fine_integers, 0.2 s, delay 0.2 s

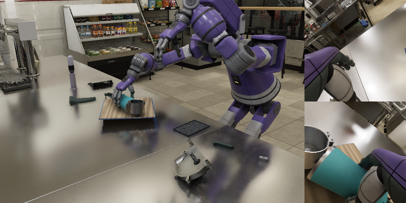R 617 -231 70, 1 0 -100, 100 0 1, 60, tips 16 12 125, 20 87 127, 4 87 125, -12 88 122. L 576 74 348, 0 -1 -100, -100 0 0, 96, tips 15 12 123, 21 -106 124, 4 -106 125, -13 -107 122. Base. Camera 1281 970 572, -53 -77 -34, -82 58 -2
61737,-23067,6955,22214,22135,54,5988,1608,1241,12456,2041,8727,12711,415,8732,12516,-1229,8768,12182,57577,7411,34808,22144,-22191,9,9600,1503,1198,12309,2109,-10566,12423,399,-10620,12530,-1254,-10690,12154,0,0,0

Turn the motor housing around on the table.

59324,-22815,6985,18228,25583,13,4478,1559,5441,11261,2141,7429,12711,394,6944,12217,-1167,7911,12157,57534,7428,34823,22151,-22195,9,9600,1503,1198,12309,2110,-10566,12423,399,-10620,12530,-1254,-10690,12154,-1,0,0
